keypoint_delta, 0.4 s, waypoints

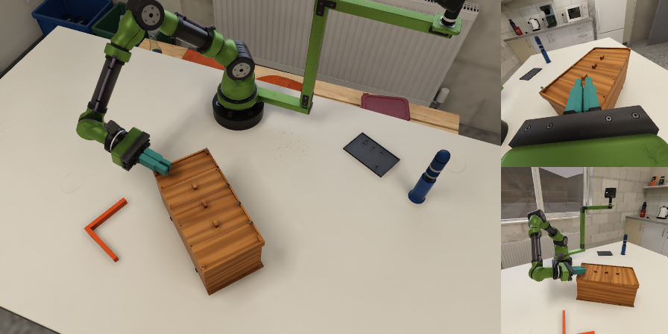R -206 826 583, 88 19 -44, -45 0 -89, 6. Camera 1014, 1 82 58, 100 -1 0

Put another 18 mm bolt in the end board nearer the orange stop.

R494500490498500495503500506
